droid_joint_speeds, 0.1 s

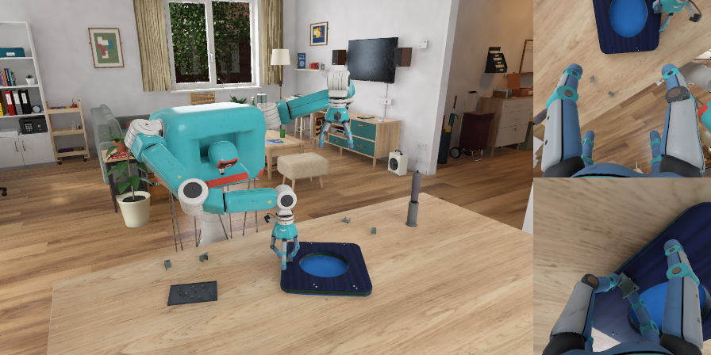R joints 60 2 -57 62 50 -91 13, 457 23 53, 0 -1 -100, 66 76 0, 17, tips 0 -14 123, 76 0 122, 0 17 123, -75 0 122. L joints 92 74 -63 105 -70 103 -35, 420 291 403, -1 0 -100, 0 -100 0, 126, tips 0 73 123, 73 0 123, 0 -73 123, -73 0 123. Torso joints 475. Base. Camera 1311 -671 703, -77 56 -32, 59 80 -2

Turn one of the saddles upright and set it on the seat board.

[-0.06, 0.00, -0.04, 0.03, -0.03, 0.03, 0.02, 0.98, 0.000, 0.000, 0.000, 0.000, 0.000, 0.000, 0.000, 0.000, 0.000, 0.000, 0.000, 0.000, 0.00, 0.00, 0.00, 0.00, 0.00, 0.00, 0.00, 0.00, 0.000, 0.000, 0.000, 0.000, 0.000, 0.000, 0.000, 0.000, 0.000, 0.000, 0.000, 0.000, 0.000, 0.000, 0.000, 0.00]
